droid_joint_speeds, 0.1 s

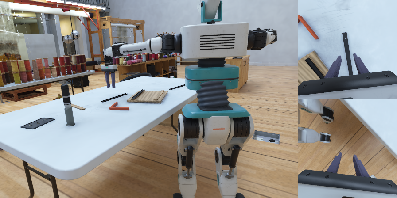R joints 94 41 -101 116 -91 80 -19, 394 -147 106, 0 1 -100, 100 6 0, 46. L joints 75 73 -76 50 -93 87 123, 421 671 102, 0 0 -100, 55 83 0, 49. Torso joints 338. Base. Camera -1108 286 409, 96 6 -26, 5 -100 -5

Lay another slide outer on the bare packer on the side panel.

[0.00, 0.00, 0.00, 0.00, 0.00, 0.00, 0.00, 0.64, -0.05, -0.01, -0.01, -0.02, 0.02, -0.05, -0.01, 0.64, 0.000, 0.000, 0.000, 0.00]
